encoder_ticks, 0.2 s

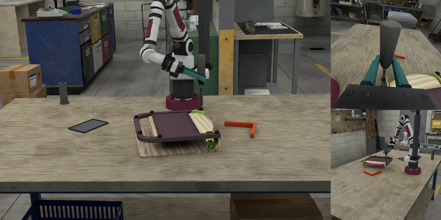R joints 26 27 128 29 93 -5, 279 87 204, 0 91 -42, 100 0 0, 34. Camera 2108 45 635, -95 -6 -29, -5 100 -3
2340,2351,3502,2377,3110,1994,34

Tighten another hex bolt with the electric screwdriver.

2342,2350,3503,2375,3112,1993,0
